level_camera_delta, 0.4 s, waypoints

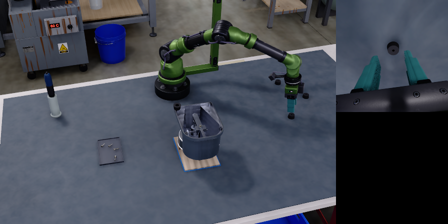R 517 1142 1476, 13 99 -3, 36 -2 93, 46. Camera 1209, -1 62 78, 100 2 0

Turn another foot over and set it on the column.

R503518505498489500500
